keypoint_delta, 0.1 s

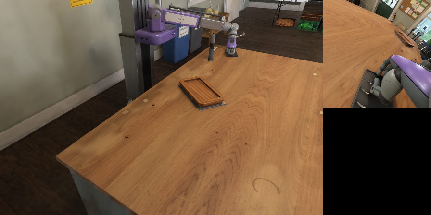R 590 693 1729, 10 99 -3, -32 0 -95, 0, tips 17 36 104, 19 59 104, 6 36 87, -9 32 78, -18 32 71. Base. Camera 698, -1 58 82, 100 2 0

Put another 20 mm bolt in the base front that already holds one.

R502505504500500499499500499t500500500i500499499m500500500r500499499l500500500
